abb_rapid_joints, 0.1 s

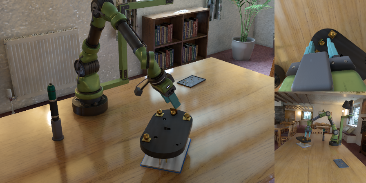R joints -10 22 -8 101 21 69 -121, 429 140 161, 6 51 -86, 99 -12 0, 45. Camera 1268 -612 718, -74 52 -42, 58 81 -2
MoveAbsJ [-10.0,22.3,-7.6,100.5,21.2,69.0,-120.6], vmax, fine, tool0;
g_MoveTo 45.1;

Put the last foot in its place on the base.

MoveAbsJ [-6.5,28.7,-5.8,92.9,16.6,82.0,-138.3], vmax, fine, tool0;
